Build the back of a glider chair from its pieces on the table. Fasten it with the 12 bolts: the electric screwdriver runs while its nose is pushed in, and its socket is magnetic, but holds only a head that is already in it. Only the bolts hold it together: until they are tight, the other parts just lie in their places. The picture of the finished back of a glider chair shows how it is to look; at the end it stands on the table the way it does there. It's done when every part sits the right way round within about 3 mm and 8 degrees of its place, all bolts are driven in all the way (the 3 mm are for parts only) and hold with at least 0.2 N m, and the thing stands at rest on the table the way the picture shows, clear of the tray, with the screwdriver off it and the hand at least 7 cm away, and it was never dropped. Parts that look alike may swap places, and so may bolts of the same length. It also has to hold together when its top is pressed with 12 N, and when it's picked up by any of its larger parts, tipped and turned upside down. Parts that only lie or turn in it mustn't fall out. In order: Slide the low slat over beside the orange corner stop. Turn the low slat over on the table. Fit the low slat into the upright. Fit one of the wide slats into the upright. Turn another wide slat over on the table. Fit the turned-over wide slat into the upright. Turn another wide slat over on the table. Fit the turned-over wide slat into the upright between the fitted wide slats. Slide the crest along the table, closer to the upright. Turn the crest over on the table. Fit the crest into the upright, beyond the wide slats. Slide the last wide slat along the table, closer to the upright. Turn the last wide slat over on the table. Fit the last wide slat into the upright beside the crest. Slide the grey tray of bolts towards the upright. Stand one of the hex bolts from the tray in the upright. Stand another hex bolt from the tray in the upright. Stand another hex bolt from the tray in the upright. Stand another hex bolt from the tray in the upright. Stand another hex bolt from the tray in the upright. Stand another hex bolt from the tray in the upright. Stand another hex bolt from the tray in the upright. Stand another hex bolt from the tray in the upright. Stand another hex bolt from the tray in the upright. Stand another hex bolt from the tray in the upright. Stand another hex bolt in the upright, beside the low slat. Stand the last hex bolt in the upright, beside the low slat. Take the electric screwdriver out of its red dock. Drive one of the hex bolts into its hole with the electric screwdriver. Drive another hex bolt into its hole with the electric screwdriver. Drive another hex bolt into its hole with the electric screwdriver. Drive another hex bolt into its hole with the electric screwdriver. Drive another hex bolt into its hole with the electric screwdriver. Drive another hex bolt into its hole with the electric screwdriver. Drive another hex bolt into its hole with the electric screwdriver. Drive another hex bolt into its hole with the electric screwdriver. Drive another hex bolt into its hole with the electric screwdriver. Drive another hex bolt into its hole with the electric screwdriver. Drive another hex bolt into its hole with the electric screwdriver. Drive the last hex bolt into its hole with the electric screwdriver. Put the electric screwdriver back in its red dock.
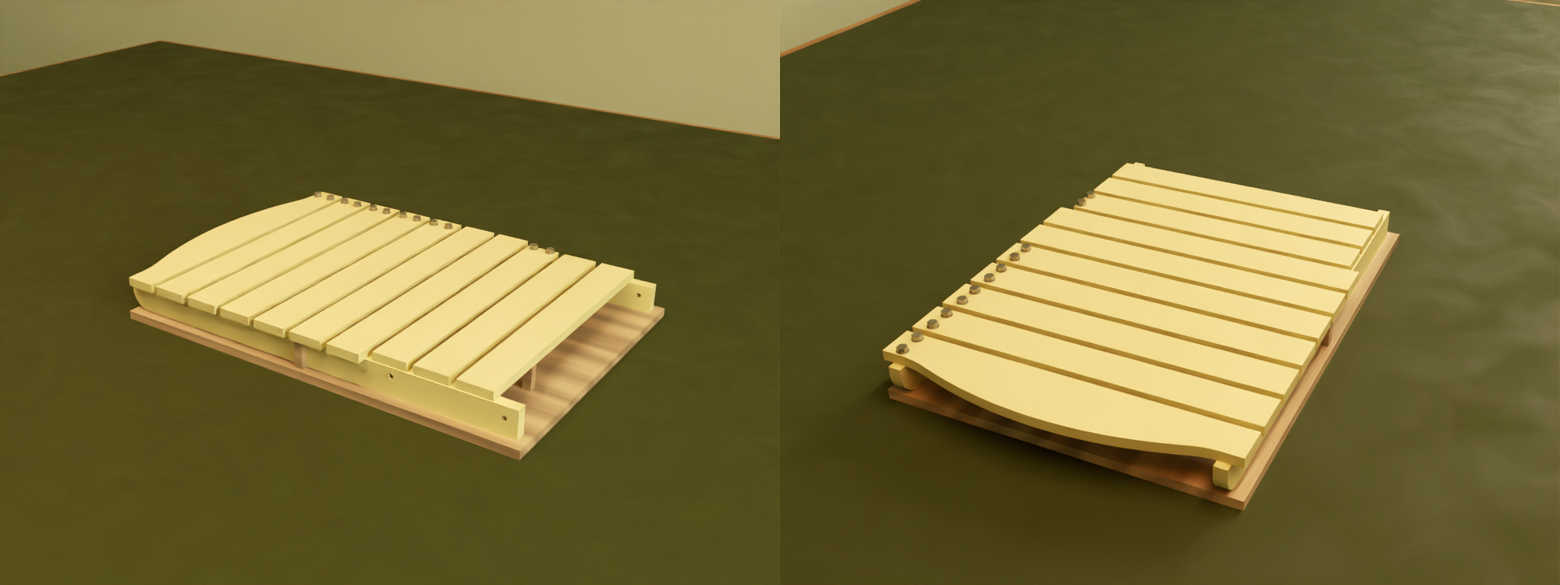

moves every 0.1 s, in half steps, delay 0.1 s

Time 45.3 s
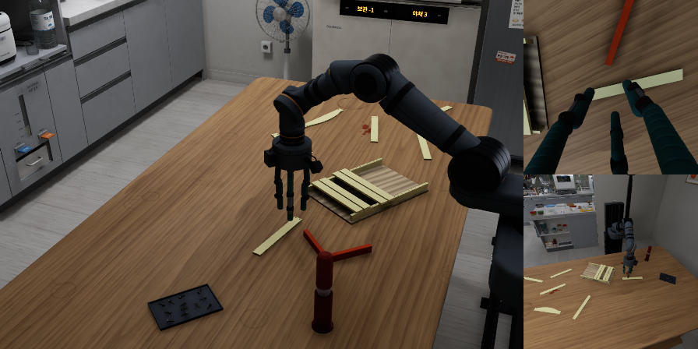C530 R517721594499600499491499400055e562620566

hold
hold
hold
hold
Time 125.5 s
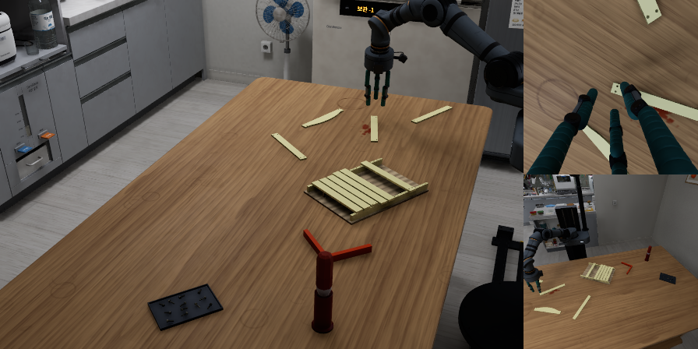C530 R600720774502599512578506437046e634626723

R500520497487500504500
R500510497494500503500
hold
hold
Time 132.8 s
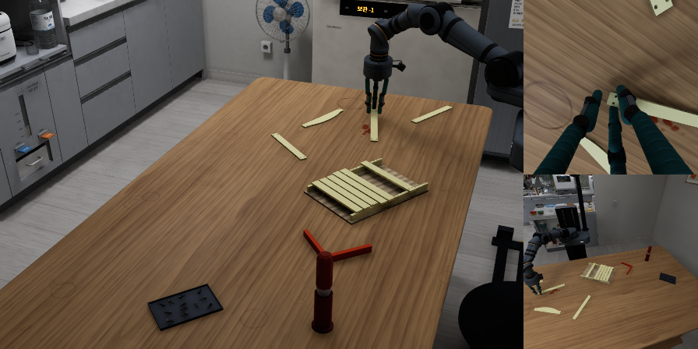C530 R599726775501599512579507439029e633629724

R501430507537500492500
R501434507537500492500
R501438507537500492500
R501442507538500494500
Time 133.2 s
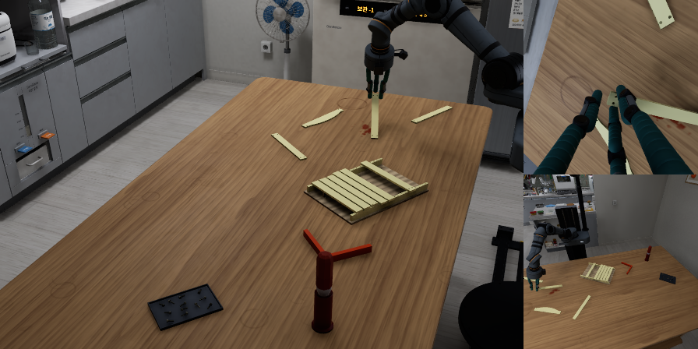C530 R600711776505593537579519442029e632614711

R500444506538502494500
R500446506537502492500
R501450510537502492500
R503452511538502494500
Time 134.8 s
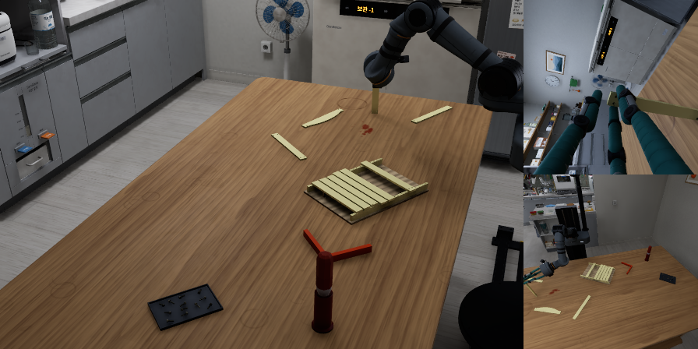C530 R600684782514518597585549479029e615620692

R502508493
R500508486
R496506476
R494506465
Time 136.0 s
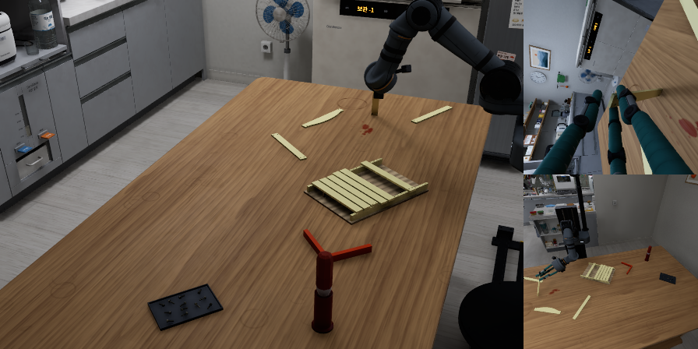C530 R597689757513533593584547472030e613613676

R491542445463500505500
R491546445463500505500
R491550448463500505500
R492554452463500505500
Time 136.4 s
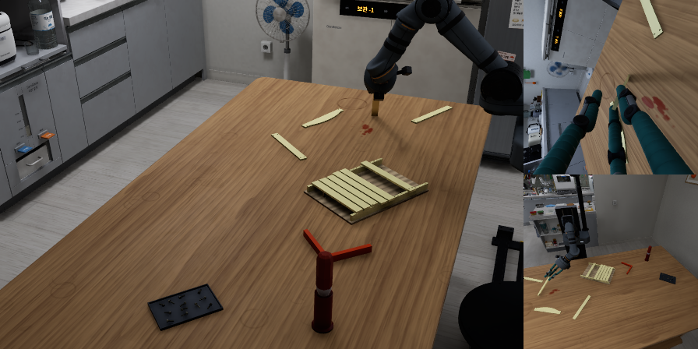C530 R595698744511557582582541460030e617606671

R495560460463502505500
R496564470463502505500
R498564477465500506500
R499560482466500505500
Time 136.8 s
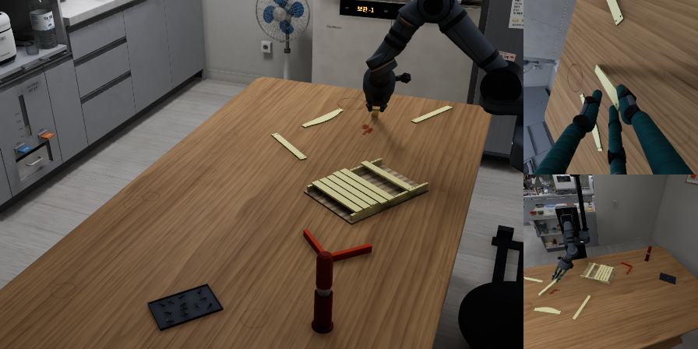C530 R594710735510576564580532450030e618606673

R500550486473500504500
R497540491479500504500
R497532494483500503500
R499526496486500503500
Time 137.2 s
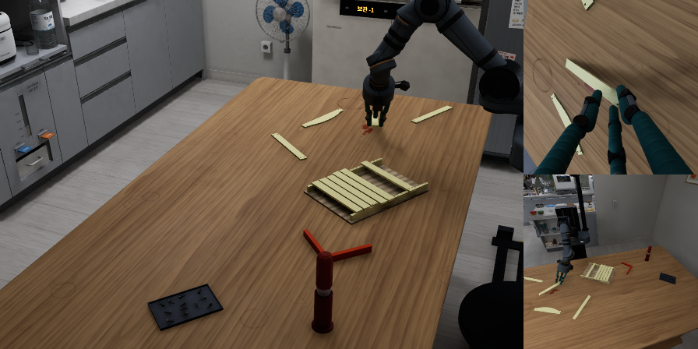C530 R593721731507588548579524444030e618608680

R500522494489498503500
R500522497489498503500
R500524497489500503500
R500522500490500501500
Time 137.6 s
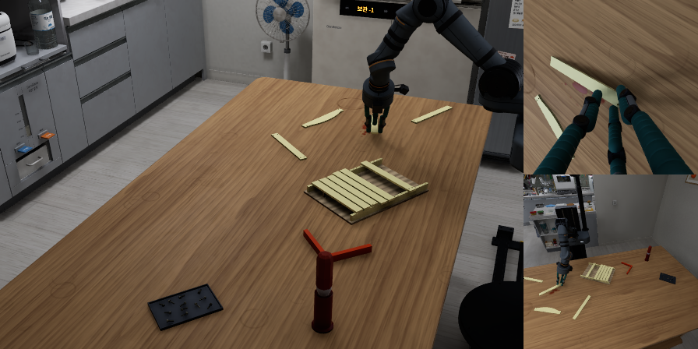C530 R593726730506592540580520443030e618610684

R500520500490500501500
R500520500490500501500
R500516500493500501500
R500510500496500501509
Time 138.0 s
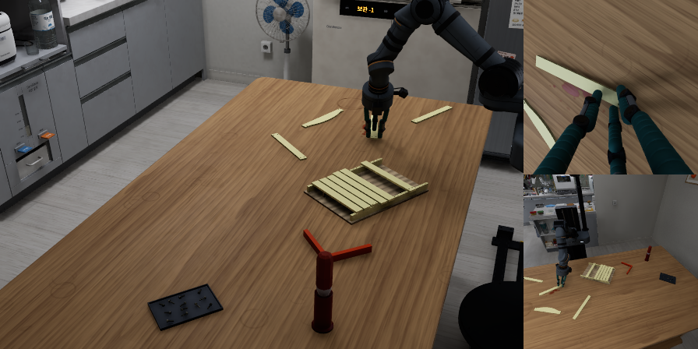C530 R593731730505594533579516441030e618613688

R501506499496500501500
hold
hold
R500500500
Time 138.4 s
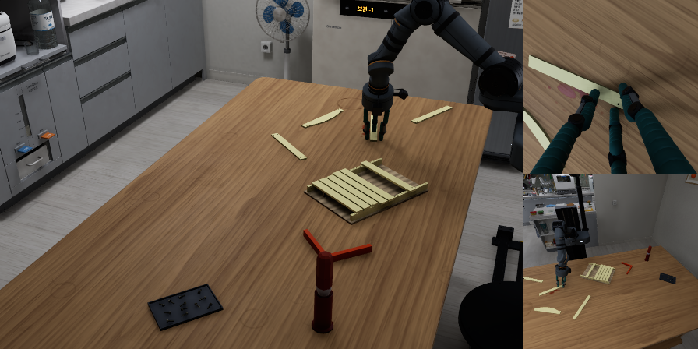C530 R593732730504595530579515441039e618613690

R500496500
R501492501
R503486503500504500500
R503480503496508501517
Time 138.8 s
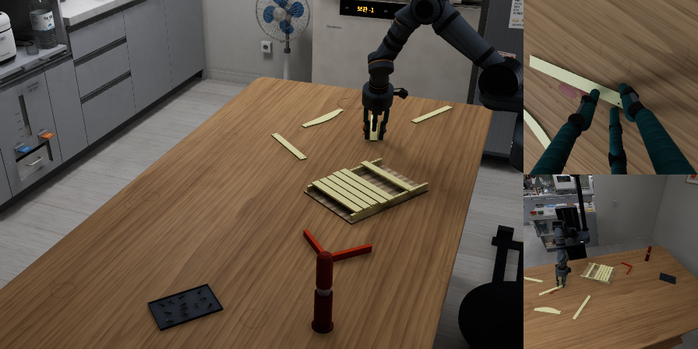C530 R593731730504595530579515441039e618613690

R501480507490514501500
R504482513486522503500
R507484516484528504500
R507484516483530505500
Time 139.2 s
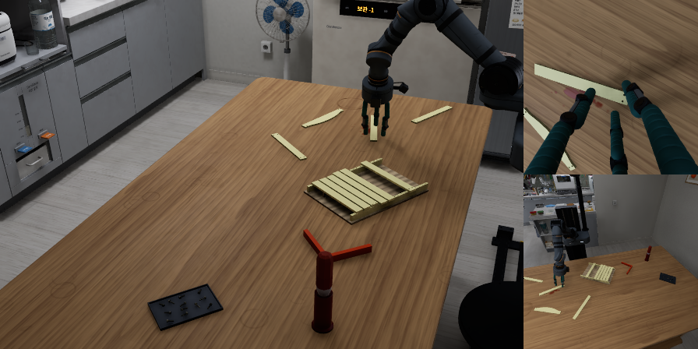C530 R594727732506597524572512432056e621611693

R505482517483532508500
R505482520481532510500
R507482519483530508500
R504484516486528508500
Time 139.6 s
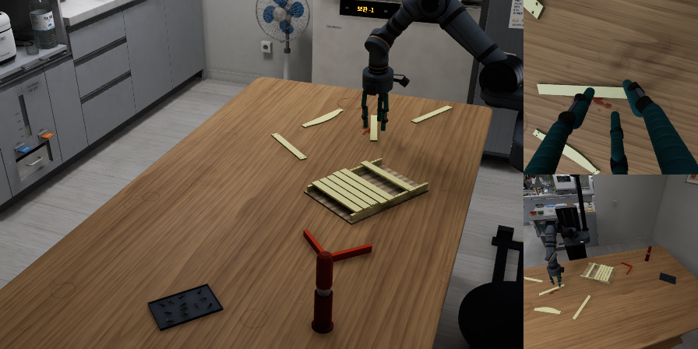C530 R595723735505599510553506416056e626611700

R503488511489522508500
R503492509493514507500
R501496504497508503500
hold
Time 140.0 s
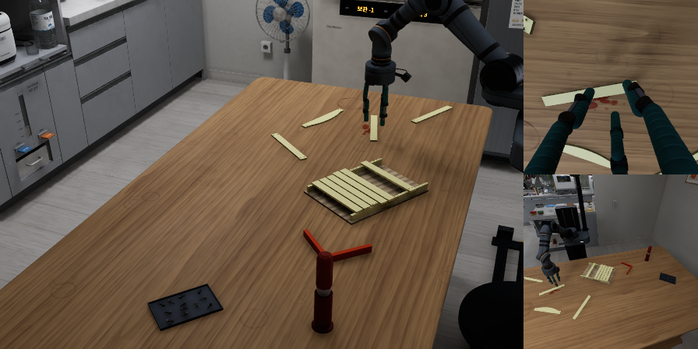C530 R596721738500600501539501408056e630611705

hold
hold
hold
hold
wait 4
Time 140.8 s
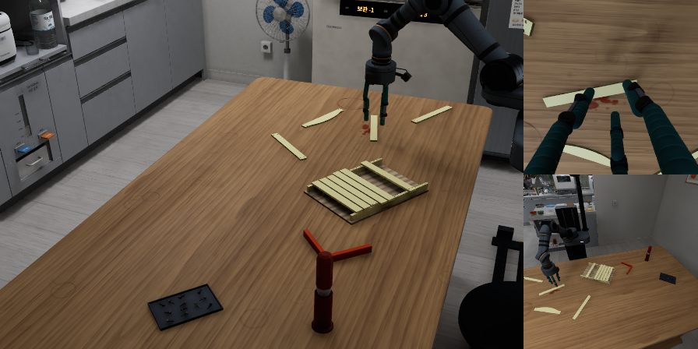C530 R596720738500600501537500407056e630611705

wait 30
R501504501
R500514503
R500524503
R499534504
R500538503500502500500
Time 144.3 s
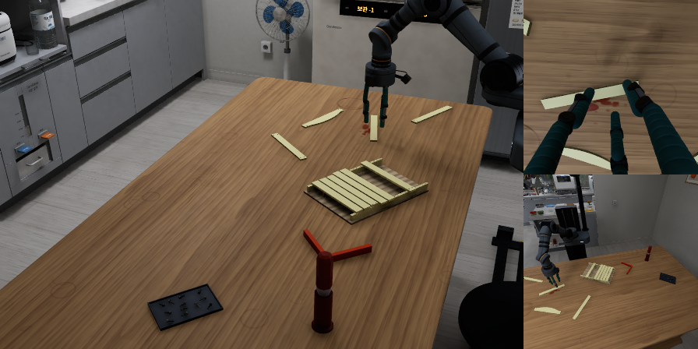C530 R596723738500600500537500407056e629613706

R500536503
R500530500
R500522500
R501514499
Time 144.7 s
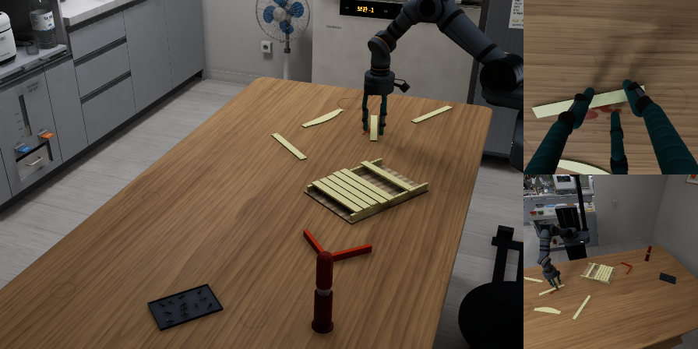C530 R596731739501600500537500407056e627617709

R500506500
R500504500
R500502500500500500475
R500500500
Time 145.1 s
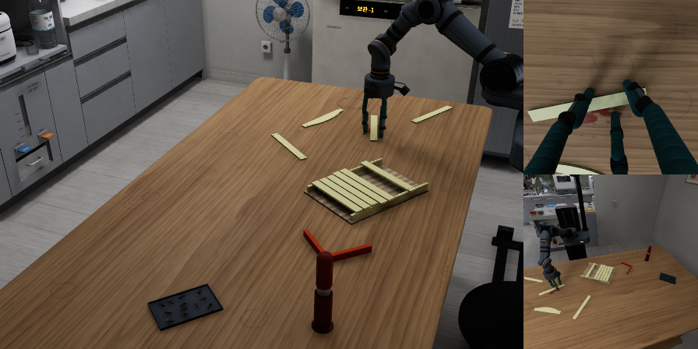C530 R596733739501600500537500407056e626619709

hold
hold
hold
hold
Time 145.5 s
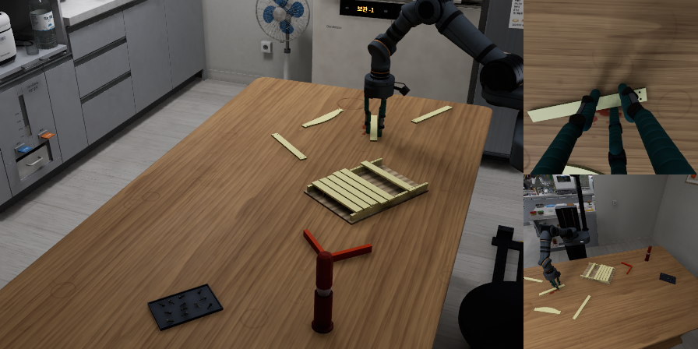C530 R596733739501600500537500407036e626619709

hold
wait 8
R500498500
R500494500
R500488500
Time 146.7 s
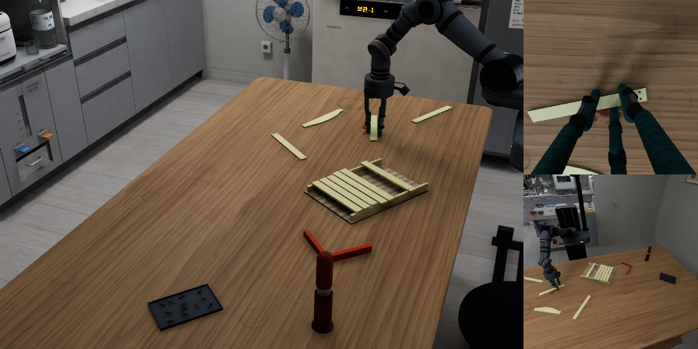C530 R596733739501600500537500407035e626618709

R500482500
R499476499
R499472499
R500476500
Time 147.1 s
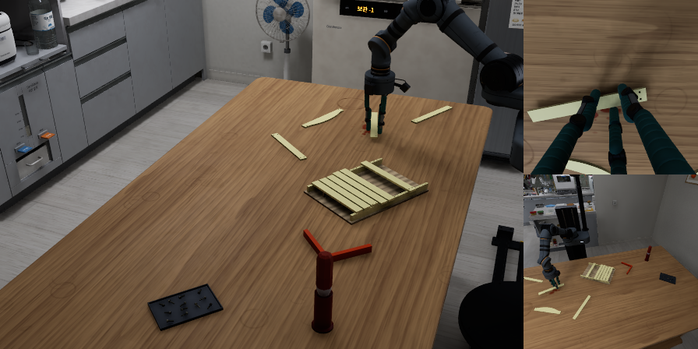C530 R596729739500600501537500407035e628616708

R501484501
hold
R500498500
hold
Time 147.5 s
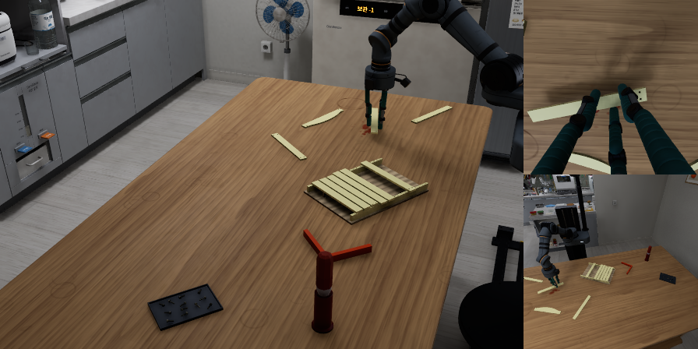C530 R596726739501600500537500407035e629614707

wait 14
R501498499
R500490492500498500500
R497480483500496500500
R496470465500492500500
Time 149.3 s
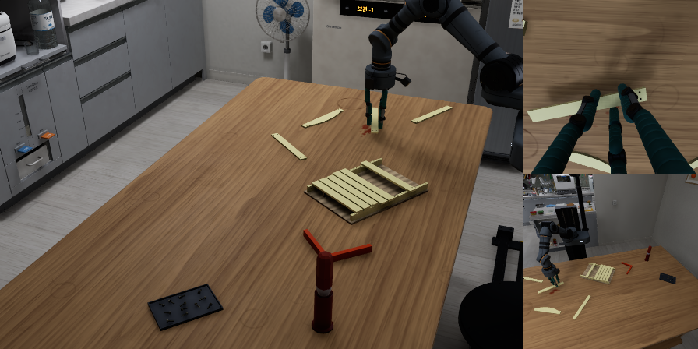C530 R596724738500600500537500407035e629613706

R497466445499490499500
R493468426499486499500
R492478414499482499500
R492488405499480499500
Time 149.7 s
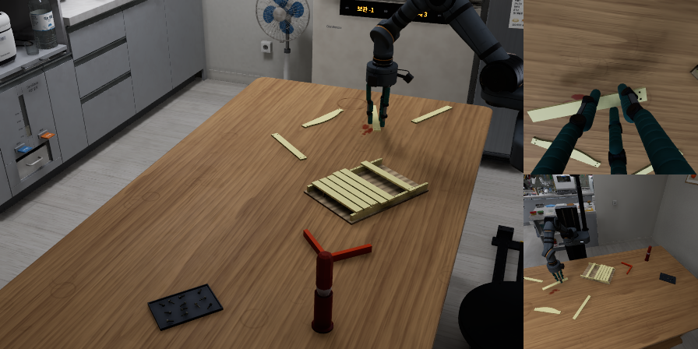C530 R595717725500600501546500411035e630606698

R491494401497480500500
R489494402497480500500
R489494405497480500500
R490498404499480499500
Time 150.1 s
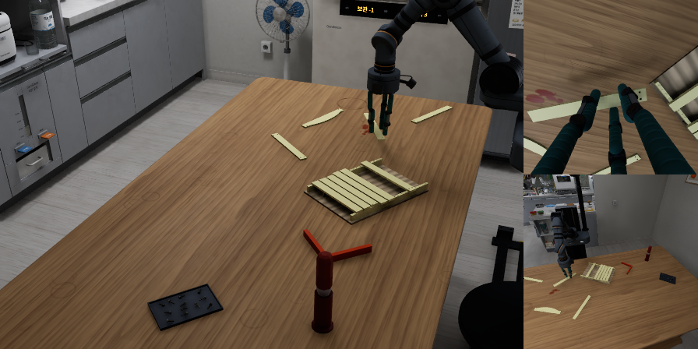C530 R593716704500600500559500419035e629601685

R489502402499478499500
R489502399499480499500
R491500401497480500500
R492498402497480500500
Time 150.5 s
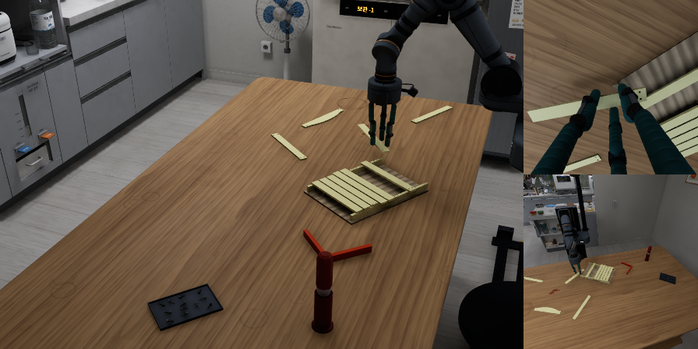C530 R590716682501600499570499429035e627598672

R490498404497478500500e490494435
R490500404499480499500
R490500404499480499500
R489500402499478499500
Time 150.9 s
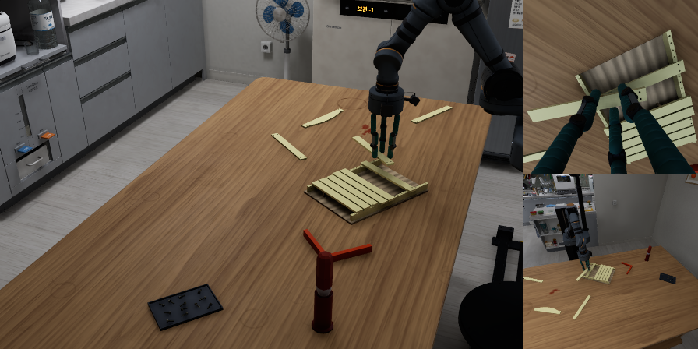C530 R588716661501600498581498441035e625597658

R488500404497480500500
R490502409497482500500
R494504419499482501500
R495506441499488501500
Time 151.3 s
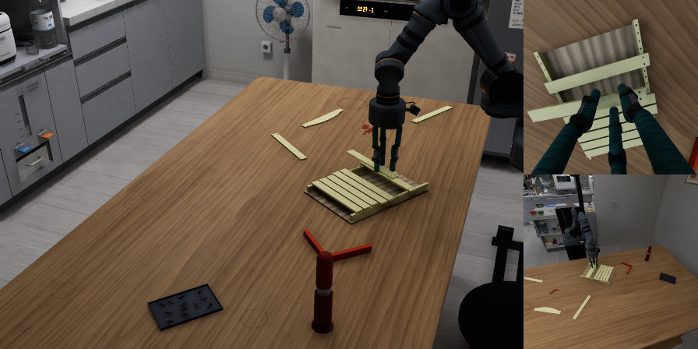C530 R586716641502600498588497454035e623597646

R496506462499492499500
R497504483
R499500496499498501500
R500500500
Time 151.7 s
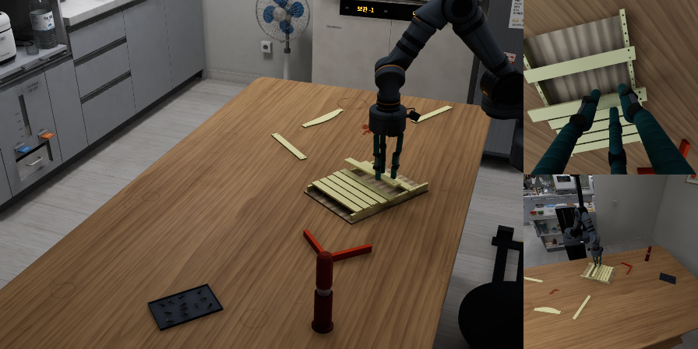C530 R586717634503600497591496458035e621598640

hold
hold
hold
hold
hold
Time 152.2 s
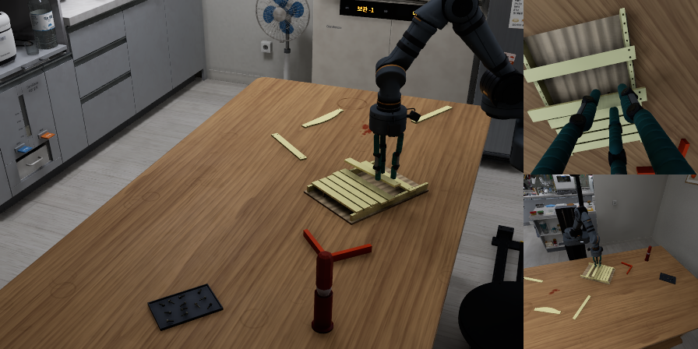C530 R586717634502600497591497459035e622598640

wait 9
R501504501
R506510503
R508516506
R510522507
